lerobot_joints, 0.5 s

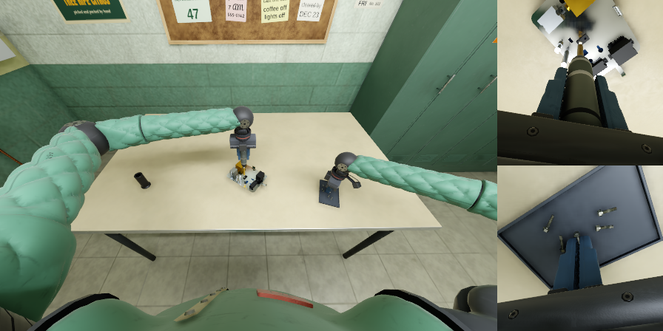R joints 51 69 -77 113 68 -73 -9, 617 -417 16, 0 2 -100, -81 58 1, 2. L joints 76 31 -88 108 77 -88 76, 702 14 179, 0 0 -100, 0 -100 0, 30. Torso joints 735. Base. Head -1 47. Camera 143 -5 733, 67 -1 -74, -1 -100 0
{"right_j1.pos": 50.8, "right_j2.pos": 68.9, "right_j3.pos": -77.3, "right_j4.pos": 112.8, "right_j5.pos": 67.6, "right_j6.pos": -72.7, "right_j7.pos": -8.7, "right_grip.pos": 2, "left_j1.pos": 76.4, "left_j2.pos": 31.5, "left_j3.pos": -88.0, "left_j4.pos": 107.8, "left_j5.pos": 77.0, "left_j6.pos": -88.2, "left_j7.pos": 76.4, "left_grip.pos": 27, "t1.pos": 735.4, "forward.pos": 0.0, "left.pos": 0.0, "turn_left.pos": 0.0, "pan.pos": -0.6, "tilt.pos": 47.3}

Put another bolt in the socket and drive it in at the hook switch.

{"right_j1.pos": 51.7, "right_j2.pos": 68.4, "right_j3.pos": -75.8, "right_j4.pos": 112.7, "right_j5.pos": 71.9, "right_j6.pos": -74.6, "right_j7.pos": -6.5, "right_grip.pos": 4, "left_j1.pos": 78.3, "left_j2.pos": 26.0, "left_j3.pos": -87.3, "left_j4.pos": 102.5, "left_j5.pos": 78.8, "left_j6.pos": -89.5, "left_j7.pos": 76.4, "left_grip.pos": 0, "t1.pos": 736.3, "forward.pos": 0.0, "left.pos": 0.0, "turn_left.pos": 0.0, "pan.pos": -0.7, "tilt.pos": 47.3}
